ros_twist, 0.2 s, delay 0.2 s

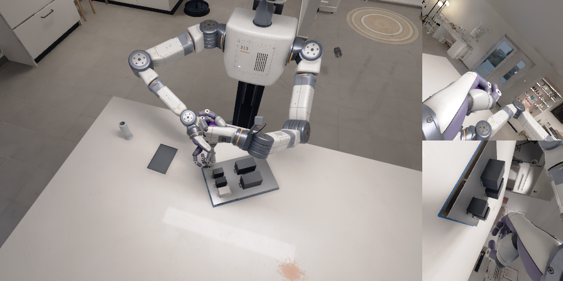R 602 -82 874, 86 4 -51, -8 100 -4, 3, tips 17 34 106, 18 60 108, 6 43 74, -10 40 66, -21 39 60. L 548 -97 1170, -65 -76 -2, -75 65 -11, 0, tips 36 -65 102, 20 -37 69, 6 -35 69, -9 -30 67, -21 -28 66. Base. Camera 1045 80 1784, -54 -16 -83, -30 95 2

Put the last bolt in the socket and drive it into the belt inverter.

right_twist: {linear: {x: -0.005, y: -0.005, z: 0.012}, angular: {x: -0.10, y: 0.72, z: -0.26}}
right_gripper: {position: 0.004}
right_thumb: {thumb_x: 0.000, thumb_y: 0.000, thumb_z: 0.000}
right_index: {index_x: 0.000, index_y: 0.000, index_z: 0.000}
right_middle: {middle_x: 0.000, middle_y: 0.000, middle_z: 0.000}
right_ring: {ring_x: 0.000, ring_y: 0.000, ring_z: 0.000}
right_little: {little_x: 0.000, little_y: 0.000, little_z: 0.000}
left_twist: {linear: {x: -0.053, y: 0.077, z: -0.105}, angular: {x: -0.02, y: 0.03, z: 0.21}}
left_gripper: {position: 0.000}
left_thumb: {thumb_x: 0.000, thumb_y: 0.000, thumb_z: 0.000}
left_index: {index_x: 0.000, index_y: 0.000, index_z: 0.000}
left_middle: {middle_x: 0.000, middle_y: 0.000, middle_z: 0.000}
left_ring: {ring_x: 0.000, ring_y: 0.000, ring_z: 0.000}
left_little: {little_x: 0.000, little_y: 0.000, little_z: 0.000}
cmd_vel: {linear: {x: 0.000, y: 0.000}, angular: {z: 0.00}}
